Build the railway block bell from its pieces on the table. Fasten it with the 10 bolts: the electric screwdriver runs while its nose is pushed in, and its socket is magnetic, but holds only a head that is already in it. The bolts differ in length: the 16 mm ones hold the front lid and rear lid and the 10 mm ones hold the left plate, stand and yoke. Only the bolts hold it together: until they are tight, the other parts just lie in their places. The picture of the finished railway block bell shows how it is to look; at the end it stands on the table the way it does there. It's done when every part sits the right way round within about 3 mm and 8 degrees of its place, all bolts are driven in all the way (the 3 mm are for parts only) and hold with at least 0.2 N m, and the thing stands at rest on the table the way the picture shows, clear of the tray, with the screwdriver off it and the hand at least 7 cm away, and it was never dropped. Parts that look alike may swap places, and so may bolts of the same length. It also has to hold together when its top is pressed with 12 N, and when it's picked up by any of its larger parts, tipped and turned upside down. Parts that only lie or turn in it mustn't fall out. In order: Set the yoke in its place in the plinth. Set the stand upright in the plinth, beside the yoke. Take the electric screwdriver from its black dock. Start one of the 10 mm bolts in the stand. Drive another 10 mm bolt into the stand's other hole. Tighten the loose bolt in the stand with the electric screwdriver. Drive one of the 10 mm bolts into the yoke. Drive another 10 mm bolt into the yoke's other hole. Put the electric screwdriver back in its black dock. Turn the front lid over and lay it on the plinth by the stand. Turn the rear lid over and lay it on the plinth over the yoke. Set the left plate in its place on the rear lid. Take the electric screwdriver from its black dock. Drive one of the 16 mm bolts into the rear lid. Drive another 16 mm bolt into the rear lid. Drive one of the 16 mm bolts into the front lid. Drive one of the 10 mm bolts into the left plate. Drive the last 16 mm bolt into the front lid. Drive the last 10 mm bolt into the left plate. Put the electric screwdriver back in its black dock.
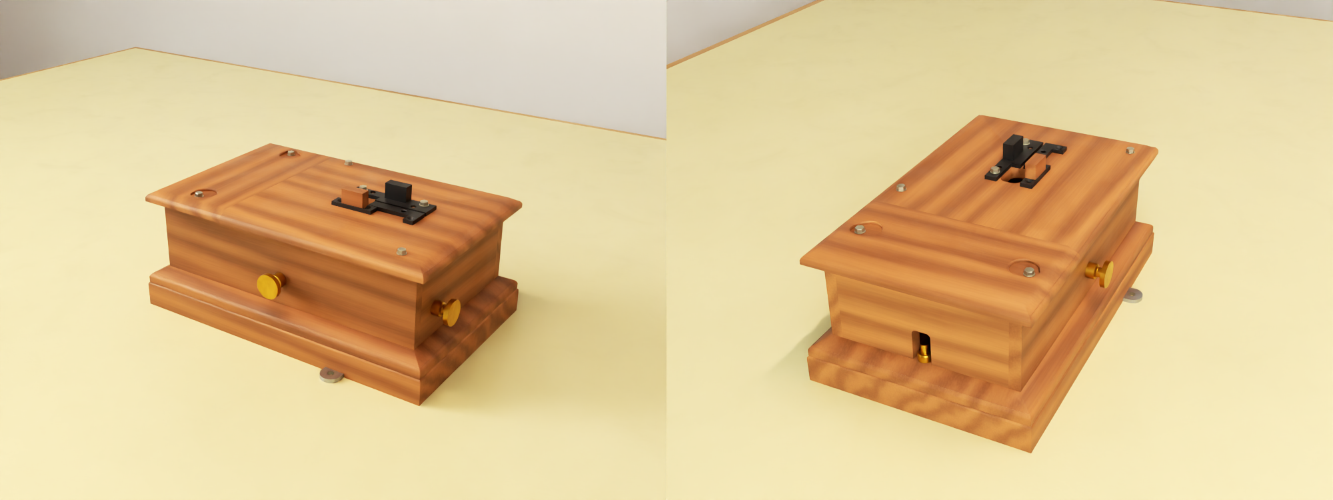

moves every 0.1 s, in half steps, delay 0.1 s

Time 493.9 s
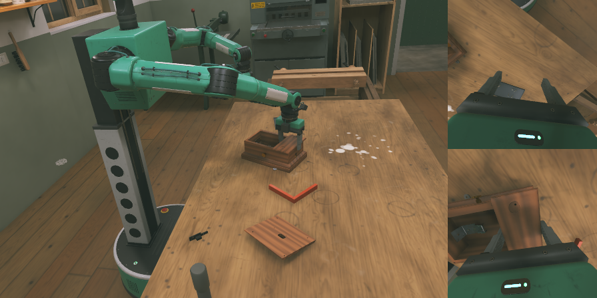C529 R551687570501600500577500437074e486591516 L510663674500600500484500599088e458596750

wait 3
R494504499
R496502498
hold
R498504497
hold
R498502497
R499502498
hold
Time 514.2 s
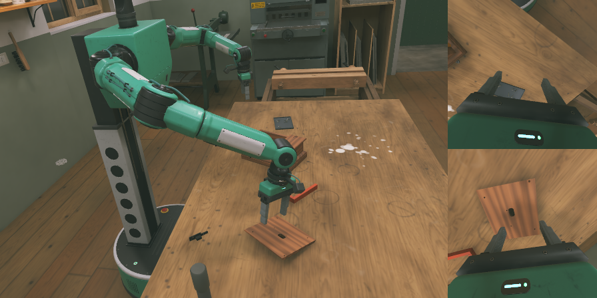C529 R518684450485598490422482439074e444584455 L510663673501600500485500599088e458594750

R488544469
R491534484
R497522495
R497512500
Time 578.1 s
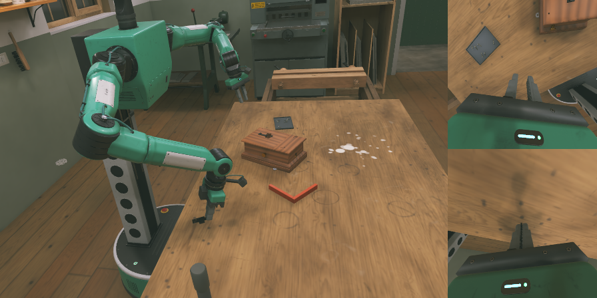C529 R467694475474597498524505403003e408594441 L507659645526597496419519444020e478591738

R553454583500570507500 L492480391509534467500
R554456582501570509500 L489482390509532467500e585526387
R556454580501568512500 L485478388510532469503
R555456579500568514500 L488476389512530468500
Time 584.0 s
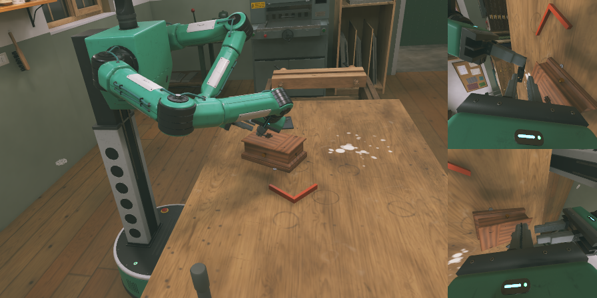C529 R517654543471578555412455516003e455594465 L513650551588544484462587533022e506567619

L516508499
L510506500
hold
L500500503
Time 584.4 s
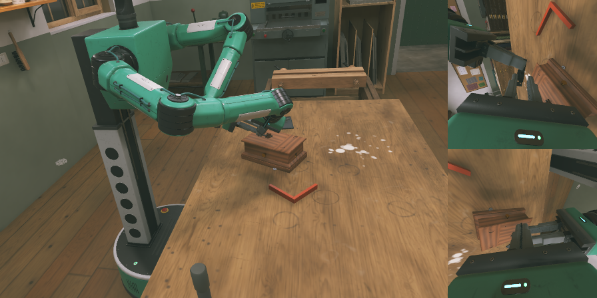C529 R517654543471578555412455516003e455594465 L517652550588545484462587533022e506567619

L498498501500500500479
hold
hold
hold
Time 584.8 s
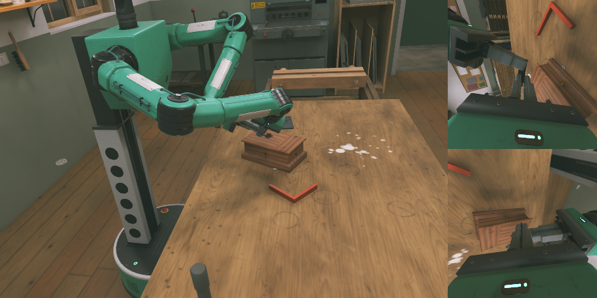C529 R517655543471578555412455516003e455594465 L517652550588544484462587533007e506567619

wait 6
R500496503500500500514 L498500504500500500500
hold
R498498501
hold
hold
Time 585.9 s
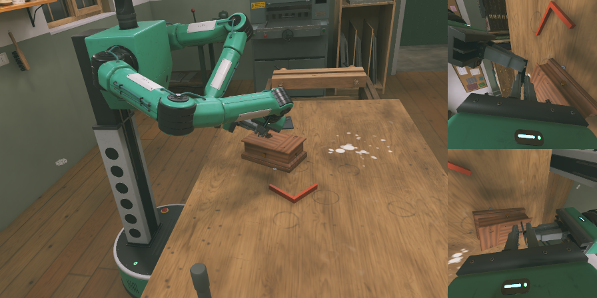C529 R517654543471578555412455516017e455594465 L517652550588545484462587533007e506568619

hold
hold
hold
L498498501
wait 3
R498496501
R499492498
R503486493
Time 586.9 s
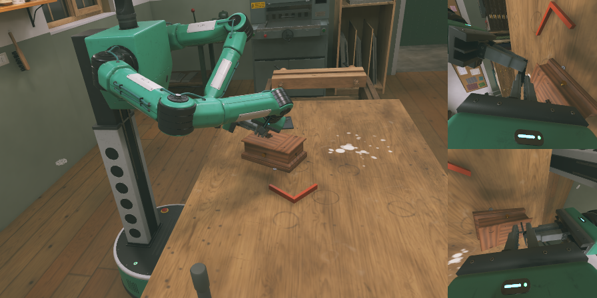C529 R517654543470578555412455516017e455594465 L517652550588544484462587533007e506568619

R505480489
R505476487
R506472484
R507468483
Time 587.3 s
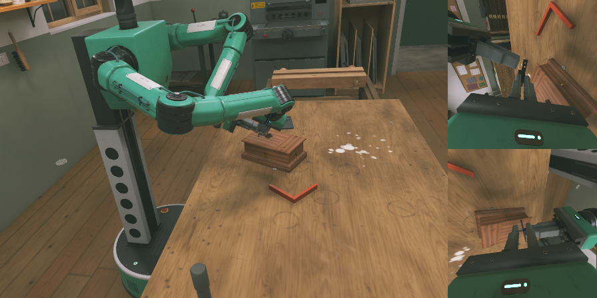C529 R518651540470578555412455516017e454592464 L517652550588544484462587533007e506568619

R510462479
R510464479
R509472484
R504482492
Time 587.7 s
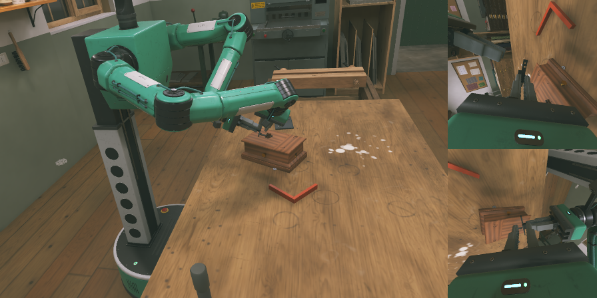C529 R520644535471578555412455516017e454589463 L517652550588544484462587533007e506568619

hold
hold
hold
hold
hold
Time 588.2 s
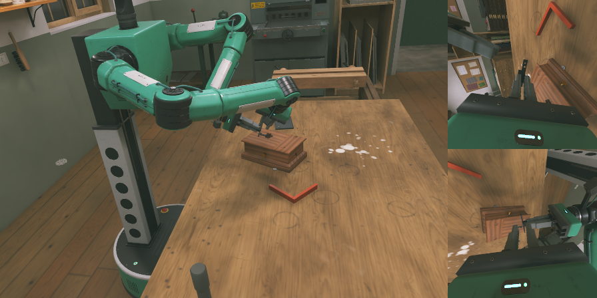C529 R521642534470578555412455516017e454588463 L517652550588544484462587533007e506568619

hold
hold
R500498503
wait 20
R494500502499500498500 L498498504498498501500
R486502498495500496500 L500500510495496506500
R473508489491500494500 L501506516489494512500
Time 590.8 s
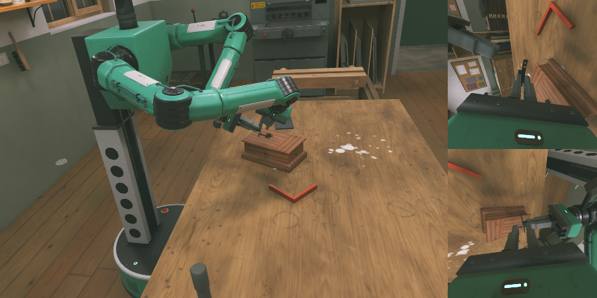C529 R520643534471579555412456516017e454588463 L517652550588545484461587532007e506568619

R455516478484500491500 L503512525483488521500
R440526466478500489500 L504518534478482532500
R425534455471500483500 L507522541474476540500
R416540449467500481500 L508526550470470545500
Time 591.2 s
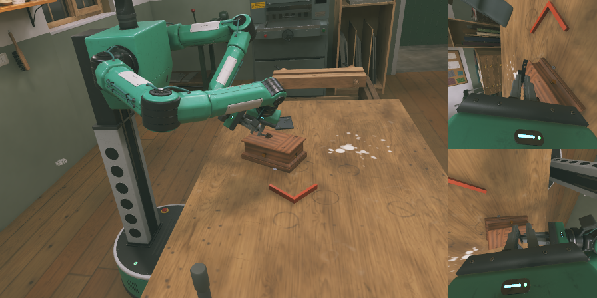C529 R511647528477587544409465522017e447586457 L518655555580558486444581516007e510570628

R409540446466500482500 L506530554472466547500
R409540446466500482500 L506530557473462546500e516534596
R408540445466500482500e427488465 L507528556476460546500
R413540449467500484500 L509524555479458547500
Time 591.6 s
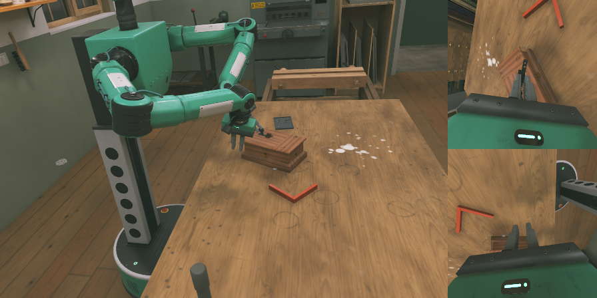C529 R492656517490597521405484528017e430584447 L520662566560580491420558484007e515577648

R426530457471500486500 L509520555482456547500
R439526469478500489500 L504526558485454545500
R461516479485500493500 L504526558489452544500e495530562
R476508487491500497500 L505524555494452543500
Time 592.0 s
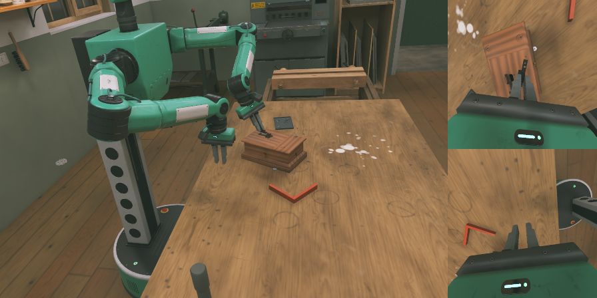C529 R478663508499600503405498530017e417583442 L521667577533594495417527452007e515584666

R489502495 L504524551497454541500
L501528543500460534500
L501524533501470526500
L499520523500478517500
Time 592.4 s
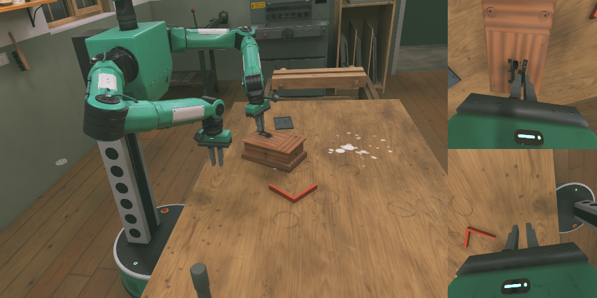C529 R476664507500600500405500530017e415583442 L522672587506600500432504427007e514590676

L496512512501488509500
L495508506
hold
hold
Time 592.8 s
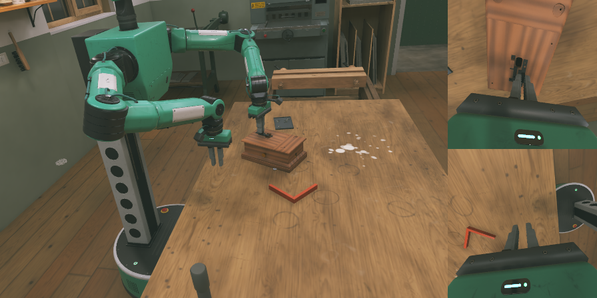C529 R476663507500600500405500530017e415583442 L522675589500600501437501422007e513593678

hold
L500498503
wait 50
L500500503
L500502503497500500500
L498506501
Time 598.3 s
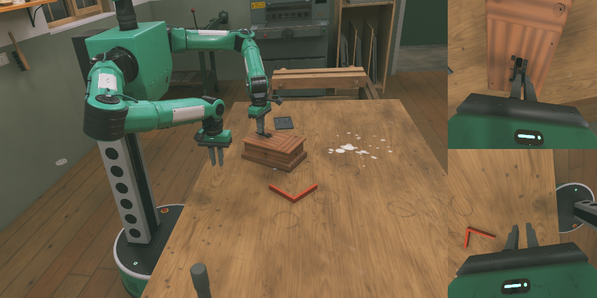C529 R476663507500600500405500530017e415583442 L522675589501600501437501422007e513593678

L498508501
L498510501
L498508501
L498506501
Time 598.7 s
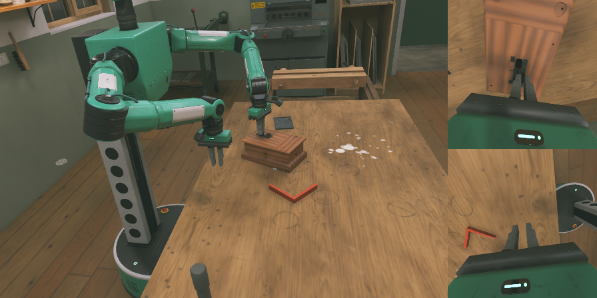C529 R476663507500600500405500530017e415583442 L522677589501600500437500422007e513594678

L498504501
L497502502
L497500502
hold
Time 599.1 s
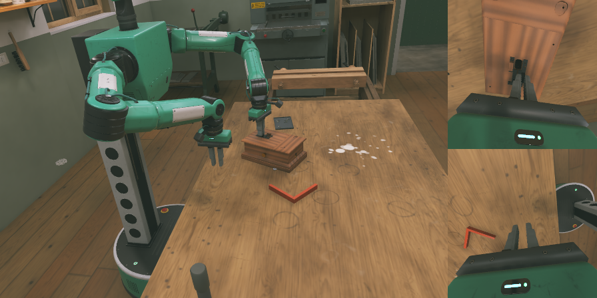C529 R476663507500600500405500530017e415583442 L522678589501600500437500422007e513595677

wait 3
L500500503
L500502503
L500504503
L498504501
hold
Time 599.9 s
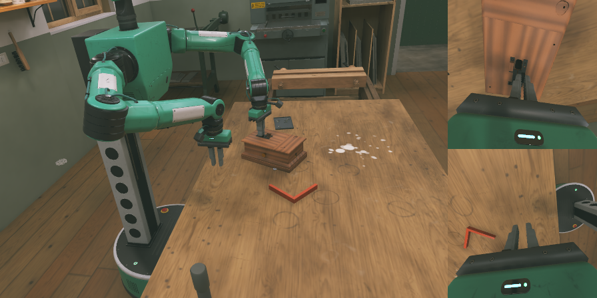C529 R476663507500600500405500530017e415583442 L522679589501600500437500422007e513595678

R498500501
L497504502498500501500
L497502502
hold
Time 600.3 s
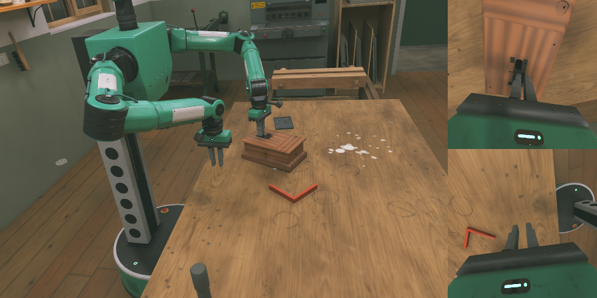C529 R476664507500600500405500530017e415583442 L522679589501600499437500422007e513595678

L496502501
L497502500
L499502498
hold
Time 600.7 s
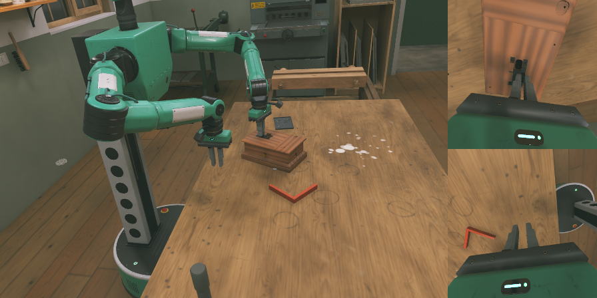C529 R476664507500600500405500530017e415583442 L522679589501600499437500422007e513595678

L500502500
L500502503
hold
L498502504
L497502502
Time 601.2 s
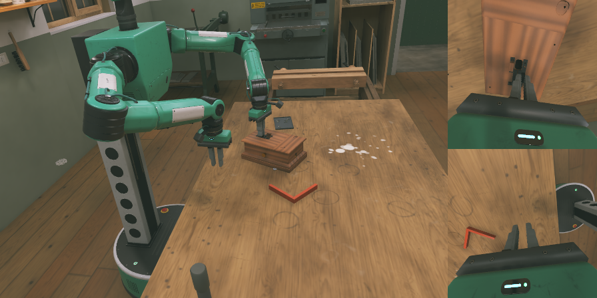C529 R476664507500600500405500530017e415583442 L522679589500600499437500422007e513595678

hold
hold
L498504501
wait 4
Le483570514
hold
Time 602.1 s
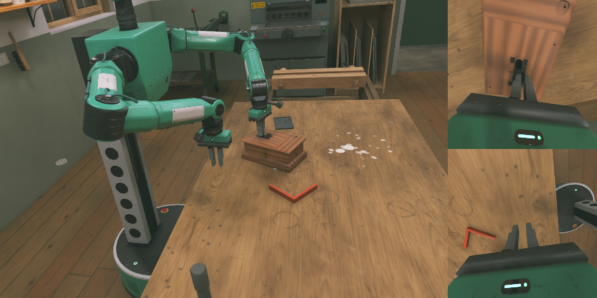C529 R476664507500600500405500530017e415583442 L522679589500600500437500422007e513595678

hold
hold
hold
hold
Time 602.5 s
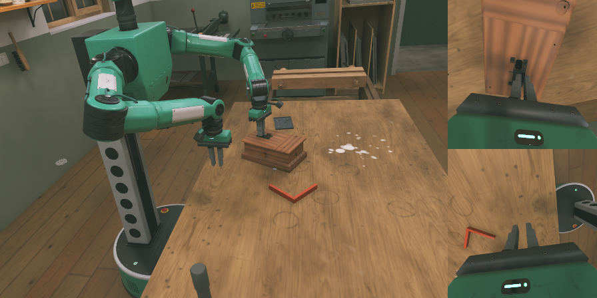C529 R476664507500600500405500530017e415583442 L522679589500600499437500422007e511604680

hold
hold
hold
hold
hold
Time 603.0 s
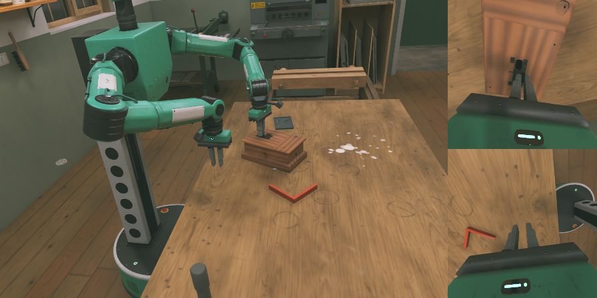C529 R476664507500600500405500530017e415583442 L522679589500600499437500422007e511604680

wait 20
L498502501
L498500501
hold
L497498502
L497498502499500498514
L498498501500500500509
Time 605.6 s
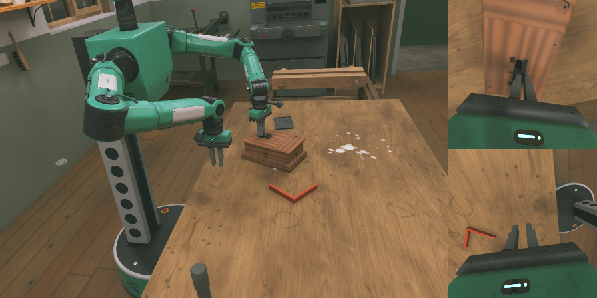C529 R476664507500600500405500530017e415583442 L522679589500600499437500422007e511604680

L498498501
hold
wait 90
R497496500
R498496490 L498494501
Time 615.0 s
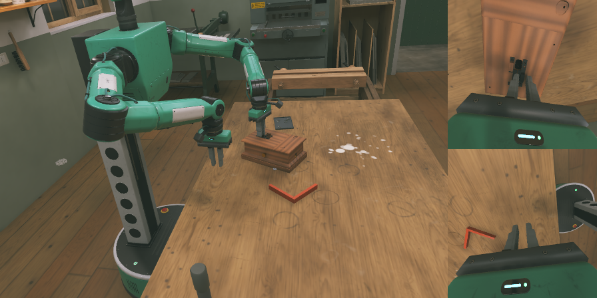C529 R476664507500600500405500530017e415583442 L522679589500600499437500422016e511604680

R497492475500498500504 L497488500
R498488455 L497476502
R497482433500498500503 L496466508
R495480413 L496460525
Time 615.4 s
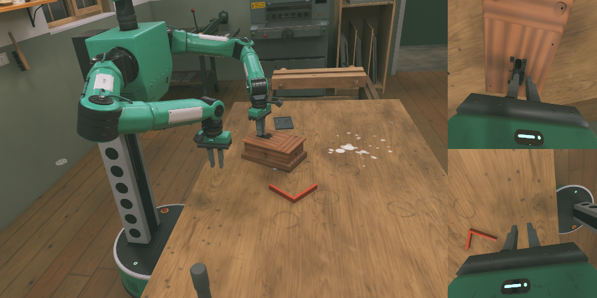C529 R476662501500600500404500529021e410582441 L522677589500600499437500422016e511603680

R493476403499498498504 L496462547
R491476399 L492470576
R491476396500498500504 L488482598
R493476393498498501500e450490498 L486490610
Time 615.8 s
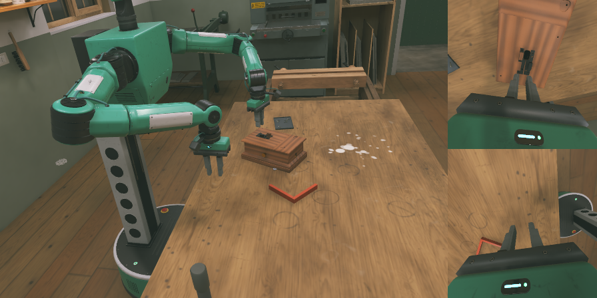C529 R475658482500600501404500528028e395581439 L521669597501600499437500422016e509598689

R496476393498498501503 L486492610
R500476392 L483494609
R500476395499498498504 L482496610
R498474396 L482492610
